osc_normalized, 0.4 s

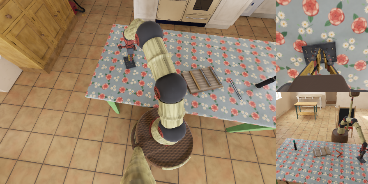R 726 15 806, 1 -1 -100, -99 13 -1, 11. Base. Camera 36 173 1631, 38 -13 -92, -31 -95 0

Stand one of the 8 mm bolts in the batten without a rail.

[0.000, 0.001, -0.065, 0.000, 0.000, 0.000, 0.84, 0.000, 0.000, 0.000]
